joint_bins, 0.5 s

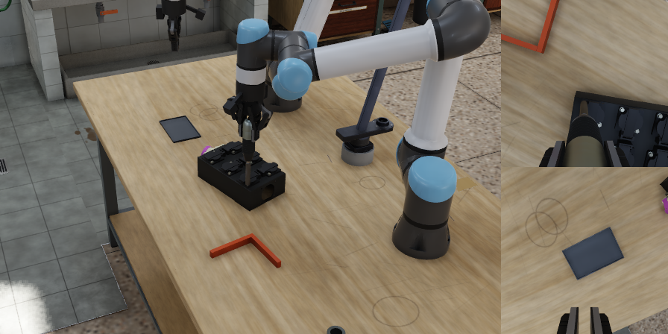R joints -18 -17 112 95 90 9, 451 -404 1058, 1 0 -100, 44 90 1, 10. L joints 26 -2 107 105 91 54, 423 101 1011, 2 1 -100, 47 -88 0, 34. Camera 1084 1538 1946, -35 -76 -55, -91 41 2

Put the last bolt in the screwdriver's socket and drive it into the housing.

128 128 128 128 128 128 30 128 129 128 129 128 128 72
